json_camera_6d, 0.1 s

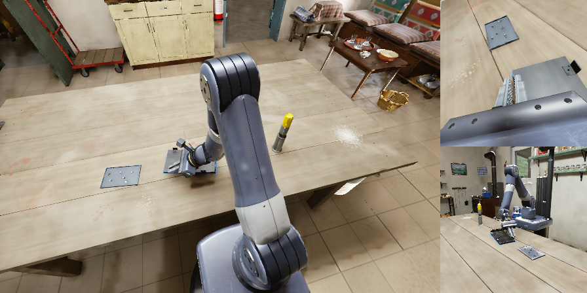R -200 95 766, -79 37 49, 1 -79 61, 9. Base. Camera 689, 0 -62 -78
{"arm": {"position": [-0.200, 0.095, 0.766], "rotation": [-0.613, -0.484, -0.624, 0.005, -0.793, 0.609], "gripper": 0.009}, "base": [0.000, 0.000, 0.000]}

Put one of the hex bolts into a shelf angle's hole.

{"arm": {"position": [-0.201, 0.089, 0.759], "rotation": [-0.613, -0.483, -0.625, 0.005, -0.793, 0.609], "gripper": 0.010}, "base": [0.000, 0.000, 0.000]}
